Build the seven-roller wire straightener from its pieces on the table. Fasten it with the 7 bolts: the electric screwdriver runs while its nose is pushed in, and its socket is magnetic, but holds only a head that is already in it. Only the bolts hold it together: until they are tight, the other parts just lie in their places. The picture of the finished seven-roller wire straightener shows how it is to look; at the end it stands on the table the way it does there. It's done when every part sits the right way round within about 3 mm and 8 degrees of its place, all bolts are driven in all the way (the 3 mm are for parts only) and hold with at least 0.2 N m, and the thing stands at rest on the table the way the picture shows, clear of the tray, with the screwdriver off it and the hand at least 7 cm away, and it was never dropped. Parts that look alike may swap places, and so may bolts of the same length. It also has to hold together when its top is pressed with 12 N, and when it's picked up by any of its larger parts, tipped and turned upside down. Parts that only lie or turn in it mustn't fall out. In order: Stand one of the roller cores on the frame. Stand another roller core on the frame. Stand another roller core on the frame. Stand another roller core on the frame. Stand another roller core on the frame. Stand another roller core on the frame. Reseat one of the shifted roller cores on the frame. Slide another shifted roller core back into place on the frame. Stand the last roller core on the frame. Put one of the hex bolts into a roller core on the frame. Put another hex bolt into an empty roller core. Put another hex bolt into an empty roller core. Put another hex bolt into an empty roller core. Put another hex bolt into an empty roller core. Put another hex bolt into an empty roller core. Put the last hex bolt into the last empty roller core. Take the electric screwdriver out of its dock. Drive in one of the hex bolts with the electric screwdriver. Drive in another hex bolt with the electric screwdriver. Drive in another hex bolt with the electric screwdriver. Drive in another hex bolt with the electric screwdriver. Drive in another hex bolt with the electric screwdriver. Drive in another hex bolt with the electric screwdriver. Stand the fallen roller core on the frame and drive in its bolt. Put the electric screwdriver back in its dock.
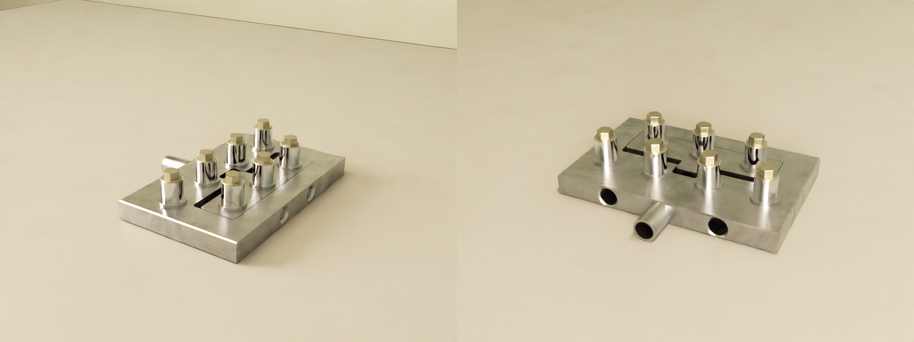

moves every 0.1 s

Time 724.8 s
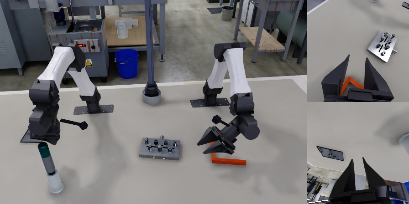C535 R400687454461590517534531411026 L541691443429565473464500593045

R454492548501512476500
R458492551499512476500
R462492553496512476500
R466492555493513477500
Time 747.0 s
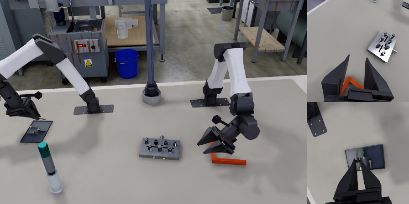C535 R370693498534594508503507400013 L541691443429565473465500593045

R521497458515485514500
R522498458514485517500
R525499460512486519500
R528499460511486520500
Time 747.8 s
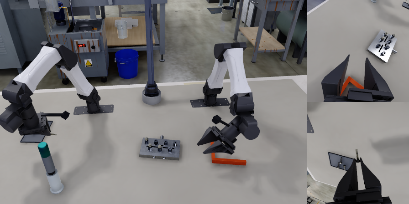C535 R391692469493595531535531412013 L541691443429565473464500593045

R540500465499487523500
R543499466496487523500
R545499469494487522500
R548499471493487522500
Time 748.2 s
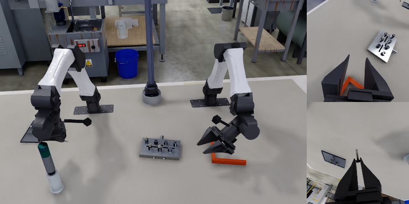C535 R406691459470592524544536418013 L541691443429565473464500593045

R550500474491487521500
R553500477489487520500
R555499481487487519500
R556498483486486518500
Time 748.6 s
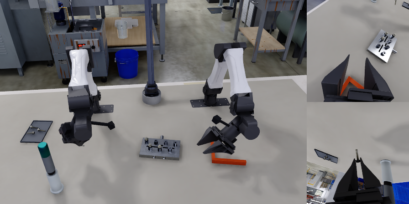C535 R424691453452587509552537423013 L541691443429565473464500593045

R557498486485486516500
R559498489484486515500
R560497493482486514500
R560497496482486512500
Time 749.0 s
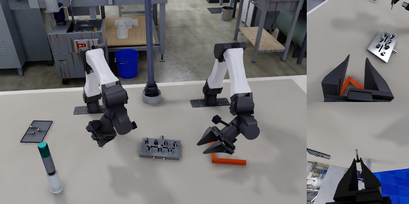C535 R444691451442580488561534429013 L541691443429565473464500593045

R560497501481486511500
R561496504481485510500
R561496509480485508500
R560495512480485507500
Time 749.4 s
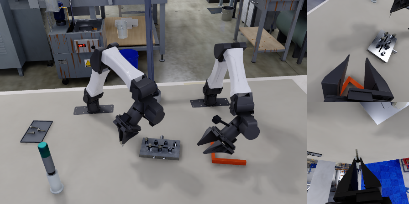C535 R465691454440572465571528436013 L541691443429565473464500593045

R559495516480485506500
R558495518480484505500
R556495522481484504500
R554495524481484503500
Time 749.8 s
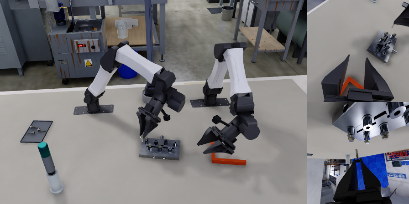C535 R484690461447562443582521446013 L541691443429565473464500593045

R546499522483486502500
R536503517486489501500
R522506509489494500500
R512508503492497499500
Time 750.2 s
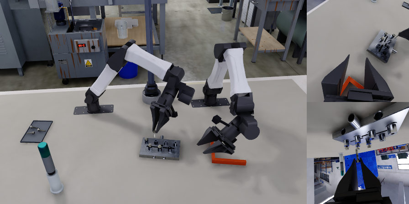C535 R495692467454555431587516454013 L541691443429565473464500593045

R506507498494499499500
R504505497
R503503496
hold
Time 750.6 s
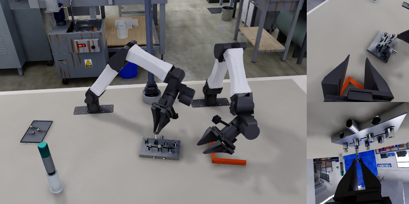C535 R496693467454553429588515455013 L541691443429565473464500593045

hold
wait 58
R500500497
R500501496
R500502495
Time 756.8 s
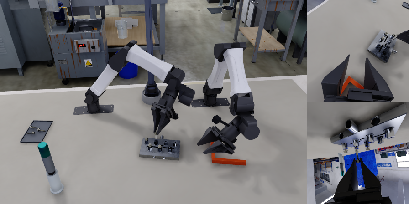C535 R496694467454553429588514454013 L541691443429565473464500593045

R500503495
R500504495
R500504496
hold
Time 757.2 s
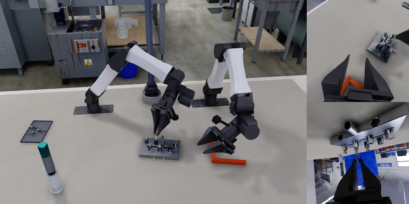C535 R496695466454553429588514454013 L541691443429565473464500593045

hold
hold
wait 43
R499501498
hold
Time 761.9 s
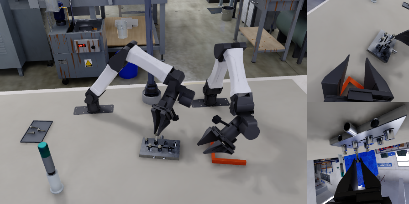C535 R496695466454553429588513454013 L541691443429565473464500593045

R499503499
R500504499
hold
R501504498
